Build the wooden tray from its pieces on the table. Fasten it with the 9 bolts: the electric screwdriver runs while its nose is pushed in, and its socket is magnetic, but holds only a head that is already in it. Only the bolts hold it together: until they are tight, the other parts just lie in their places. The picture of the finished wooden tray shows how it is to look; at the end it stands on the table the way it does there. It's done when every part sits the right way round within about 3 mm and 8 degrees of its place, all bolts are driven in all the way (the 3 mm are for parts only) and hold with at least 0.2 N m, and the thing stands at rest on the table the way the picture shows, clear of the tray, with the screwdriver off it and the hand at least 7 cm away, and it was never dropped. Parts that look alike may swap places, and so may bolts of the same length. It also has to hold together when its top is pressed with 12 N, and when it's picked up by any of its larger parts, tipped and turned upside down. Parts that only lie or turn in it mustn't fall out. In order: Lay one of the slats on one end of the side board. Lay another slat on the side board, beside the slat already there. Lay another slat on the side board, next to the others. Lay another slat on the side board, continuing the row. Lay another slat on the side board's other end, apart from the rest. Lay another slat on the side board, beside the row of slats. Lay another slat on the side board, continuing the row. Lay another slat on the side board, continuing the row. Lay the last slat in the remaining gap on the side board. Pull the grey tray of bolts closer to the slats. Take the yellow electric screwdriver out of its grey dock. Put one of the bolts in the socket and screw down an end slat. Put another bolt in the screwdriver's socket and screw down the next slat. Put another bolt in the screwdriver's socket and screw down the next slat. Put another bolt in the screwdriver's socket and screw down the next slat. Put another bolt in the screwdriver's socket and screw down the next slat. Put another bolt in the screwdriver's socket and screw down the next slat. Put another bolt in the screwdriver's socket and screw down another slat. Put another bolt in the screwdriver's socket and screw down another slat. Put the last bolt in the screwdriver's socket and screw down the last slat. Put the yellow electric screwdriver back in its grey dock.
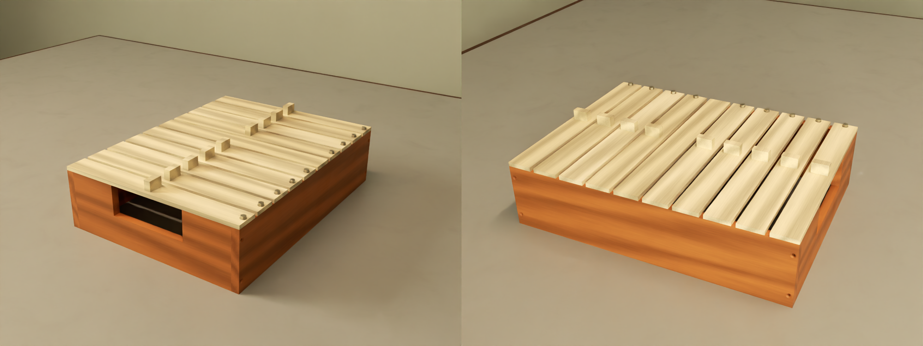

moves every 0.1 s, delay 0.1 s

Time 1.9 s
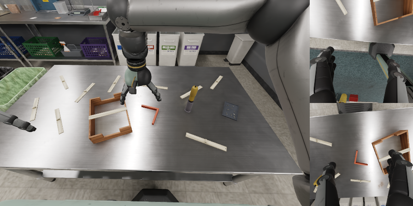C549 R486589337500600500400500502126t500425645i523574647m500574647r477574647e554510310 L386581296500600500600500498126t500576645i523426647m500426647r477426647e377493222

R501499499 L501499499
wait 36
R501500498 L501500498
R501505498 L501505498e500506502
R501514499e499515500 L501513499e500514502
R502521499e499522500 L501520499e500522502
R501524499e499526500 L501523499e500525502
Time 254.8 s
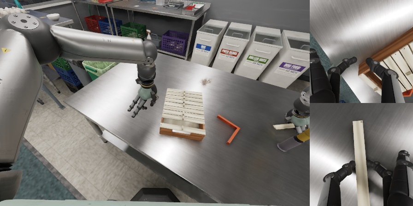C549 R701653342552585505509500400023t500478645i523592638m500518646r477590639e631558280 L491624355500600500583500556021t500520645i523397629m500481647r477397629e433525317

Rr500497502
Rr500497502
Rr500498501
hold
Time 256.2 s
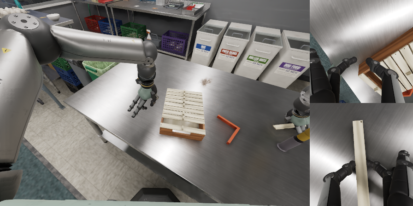C549 R701653342552586504509499400023t500478645i523592638m500518646r477586641e631558281 L491624355500600500583500556021t500520645i523397629m500481647r477397629e433525317

hold
Rr500497502
Rr500496502
hold
Rr500497501
Rr500496502
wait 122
Rt500506498
hold
Rm500492498
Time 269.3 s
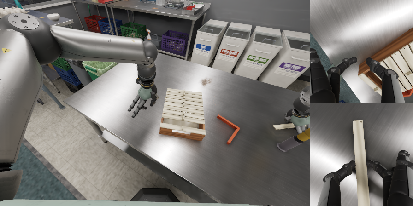C549 R701653342552586504509499400023t500478645i523592638m500518646r477585641e631558281 L491624355500600500583500556021t500520645i523397629m500481647r477397629e433525317

hold
hold
Rt500505499
hold
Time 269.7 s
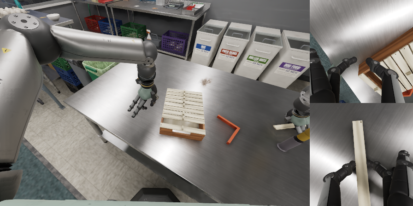C549 R701653342552586504509499400023t500478644i523592638m500519647r477585641e631558281 L491624355500600500583500556021t500520645i523397629m500481647r477397629e433525317

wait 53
Rm500491497
hold
hold
hold
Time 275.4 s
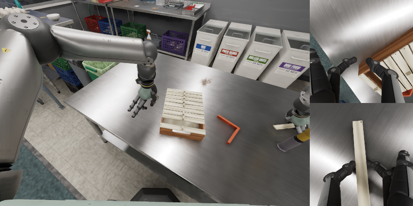C549 R701653342552586504509499400023t500478645i523592638m500518647r477585641e631558281 L491624355500600500583500556021t500520645i523397629m500481647r477397629e433525317

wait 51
R499497499 L499499499500499499500
R499494498 L499497498500499497500
R497488500501500501500 L499496495500497494500
R492482504502499502500 L499494493499494490500
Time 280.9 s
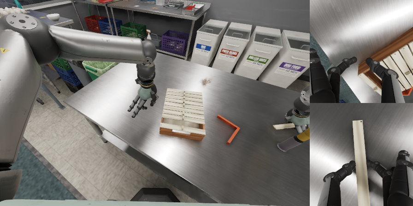C549 R701652342552586504509499400023t500478645i523592638m500518647r477583643e631557280 L491624355503600500582498557021t500520645i523397629m500481647r477397629e429526317

R485478510503497504500 L498492491499491486500
R478479517503495506500 L497490490498490483500
R470481522504494508500 L498489489497489481500
R463482526505493510500 L499489489496489480500
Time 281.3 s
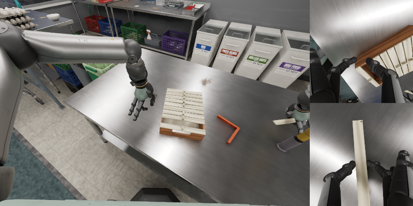C549 R694643349545589511515505401023t500478645i523592638m500518647r477582643e633552278 L492620352524597499571483568021t500520645i523397629m500481647r477397629e410531313

R460484524505492510500 L499490489495489481500
R458485523506492511500 L500490488494489481500
R457485521506492511500 L500490488494490480500
R455485520506492511500 L499490488493490480500
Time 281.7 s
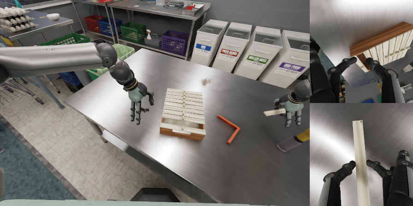C549 R677637360529593522524515404023t500478645i523592638m500518647r477582643e635548275 L493616347550586499552471580021t500520645i523397629m500481647r477397629e392540306

R454485518506492510500 L498490488492491480500
R453486515507492510500 L498490489492492480500
R454487512507492510500 L498490489492492480500
R453487511507492510500 L499490488490492480500
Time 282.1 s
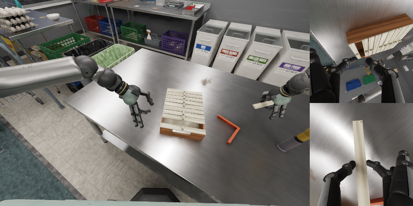C549 R657632368512593533532528410023t500478645i523592638m500518647r477582643e637547271 L493611342573568499532468589021t500520645i523397629m500481647r477397629e379551295

R451486510507492510500 L499490488490493480500
R451486508507492510500e503498494 L499491489490494480500
R451486506507492510500 L499492489489495480500e487520481
R450487504507492511500e503500492 L500492489489496480500
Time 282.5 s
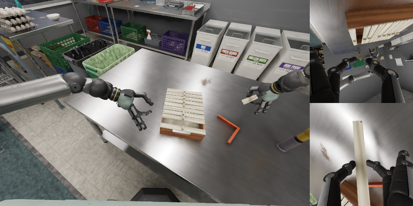C549 R636628372494590543537542417023t500478645i523592638m500518647r477582643e639550267 L494608338590544499513476596021t500520645i523397629m500481647r477397629e372561286

R450488502507491510500 L500493488489497481500
R449483504509491510500 L500489488489497481500
R449487500508492510500 L500492488489497482500
R448486497508492510500 L501493490490498483500
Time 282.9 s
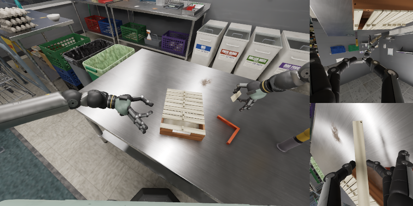C549 R614621374476582551540557428023t500478645i523592638m500518647r477582643e641549263 L494603333598517498504490599021t500520645i523397629m500481647r477397629e369568280

R449487494508492510500 L501495493493499487500
R449488493509492510500 L500497495495500492500
R449489491509492510500 L500498497497500496500
R449488488509493510500 L500499498499500498500
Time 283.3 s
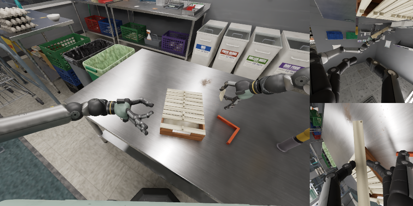C549 R591616372458571557538570440023t500478645i523592638m500518647r477582643e642551259 L494601331600501498502500600021t500520645i523397629m500481647r477397629e369572278

R450487486509493510500 L500499499
R452487485509493510500
R453488484509493509500
R455489483509493509500
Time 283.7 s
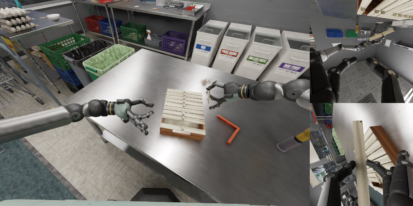C549 R570610367443556560533582454023t500478645i523592638m500518647r477582643e643554256 L495601331600500498502500600021t500520645i523397629m500481647r477397629e369573278

R455490481509493509500
R456491479509494509500e500504501
R457491477510494509500
R458490476510494509500
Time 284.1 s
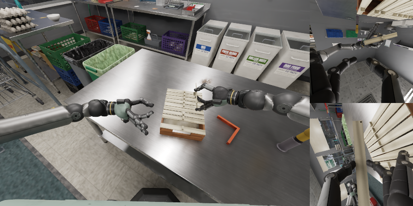C549 R550606359431541560526591468023t500478645i523592638m500518647r477582643e643555256 L495601331600500498502500600021t500520645i523397629m500481647r477397629e369573278

R458492473509494510500
R458493472510494510500
R459495471510494509500e495511513
R460495468510494509500
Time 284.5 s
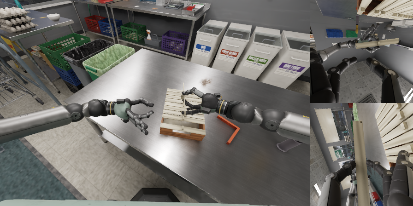C549 R532602347422522558515598483023t500478645i523592638m500518647r477582643e642560259 L495601331600500498502500600021t500520645i523397629m500481647r477397629e369573278

R465496468510495509500
R469498468509496509500
R477498474507497507500
R485499481504497504500e495510510
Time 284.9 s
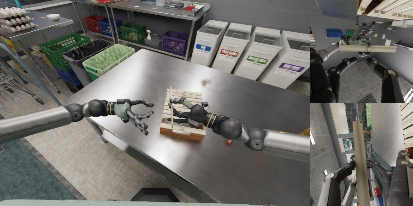C549 R517601334416504555503600497023t500478645i523592638m500518647r477582643e639568263 L495601331600500498502500600021t500520645i523397629m500481647r477397629e369573278

R492500488502498502500 Le500501502
R496500495
hold
hold
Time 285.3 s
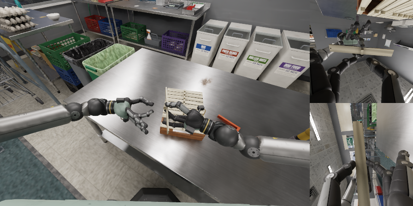C549 R514600330415500553500600500023t500478645i523592638m500518647r477582643e639567265 L495600331600500498502500600021t500520645i523397629m500481647r477397629e369572278

hold
hold
hold
hold
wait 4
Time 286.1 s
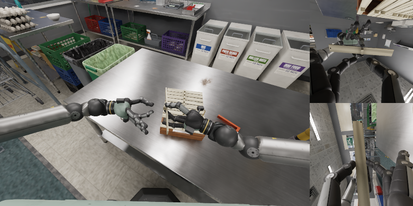C549 R514600330415500553500600500023t500478645i523592638m500518647r477582643e639567265 L495600331600500498502500600021t500520645i523397629m500481647r477397629e369572278

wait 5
L502499499
L507499499501500501500
L514499499501501502500
L522498499501501502500
L525498499501501502500
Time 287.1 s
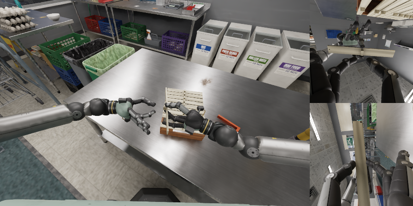C549 R514600330415500553500600500023t500478645i523592638m500518647r477582643e639567265 L499600331600502498503499600021t500520645i523397629m500481647r477397629e372573282

L520498499
L513499499501500501500
L508500498
L505500498
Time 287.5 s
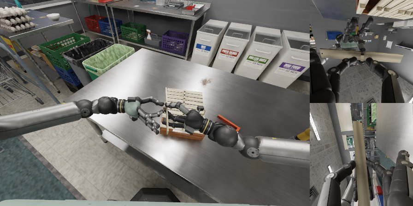C549 R514600330415500553500600500023t500478645i523592638m500518647r477582643e638567265 L507599331600503497503498600021t500520645i523397629m500481647r477397629e375574286

R500499499
hold
Lt500498500m500502500
Lt500495500m500505500
Lm500505500
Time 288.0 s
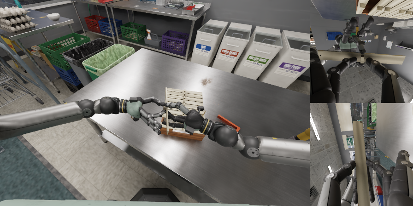C549 R514600330415500553500600500023t500478645i523592638m500518647r477582643e638567265 L508599331600504497503498600020t500520645i523397629m500482647r477397629e375574286

Lt500495500m500505500
Lt500495500m500505500
Lt500495500m500505500
Lt500495500m500506500
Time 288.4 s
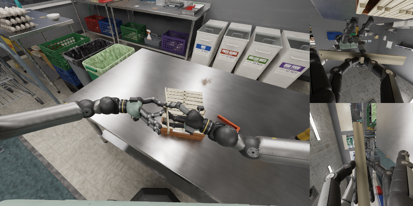C549 R514600330415500553500600500023t500478645i523592638m500518647r477582643e639567265 L508599331600504497503498600008t500514645i523397629m500488647r477397629e375574286

L500499499t500501500m500506500
Lt500497499m500505498
Lt500492496i500502502m500511494r500504503
Lt500487494i500506505m500516491r500506505
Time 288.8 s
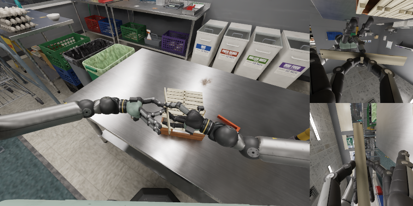C549 R514600330415500553500600500023t500478645i523592638m500518647r477582643e639567265 L507599331600504497503498600005t500514645i523397629m500491647r477398629e375574286

Lt500486494i500508506m500518491r500506505
Li500507506r500506505
Li500506505r500506505
Li500507505m500518491r500507505
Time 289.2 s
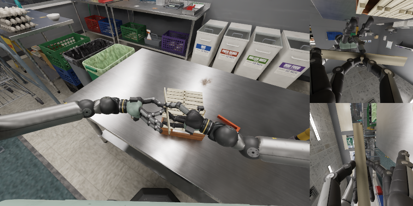C549 R514600330415500553500600500023t500478645i523592638m500518647r477582643e639567265 L508599331600504497503498600002t500512644i523405636m500492646r477405635e375574286

Lr500507504
Li500503502r500506504
Li500499499r500506504
Lr500507504
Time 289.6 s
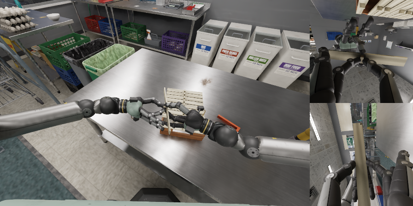C549 R514600330415500553500600500023t500478645i523592638m500518647r477582643e639567265 L508599331600504497503498600002t500512644i523414642m500492646r477412640e375574286

Lr500503502
Rt500504499m500492498 Lr500501500
Rt500502499m500497499 Lr500501500
Rt500499500m500501500 Lr500501500
Lr500503501
Rt500499500m500501500 Lr500503501
